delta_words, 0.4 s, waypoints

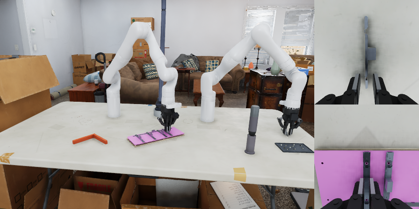R 60 496 1230, 0 100 0, -87 0 -49, 6. L 752 511 1226, 0 100 0, 99 0 -16, 20. Camera 542, 0 28 96, 100 0 0

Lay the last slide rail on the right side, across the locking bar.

R right 0 close 6 L down 5 tipaway 0 close 20
